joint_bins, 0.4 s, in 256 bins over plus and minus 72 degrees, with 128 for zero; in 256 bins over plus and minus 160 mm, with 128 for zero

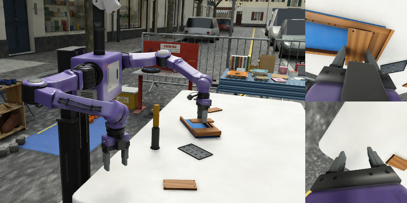R joints 91 112 81 112 57 99 -167, 320 -548 848, 0 0 -100, 68 74 0, 66. L joints 100 17 60 62 91 81 -141, 621 109 837, 2 -5 -100, 39 -92 5, 58. Torso joints 692. Base. Camera 635 -1515 1392, -18 94 -28, 98 19 3

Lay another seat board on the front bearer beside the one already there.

128 128 128 128 128 128 128 179 126 127 128 127 128 127 128 131 128 128 128 128
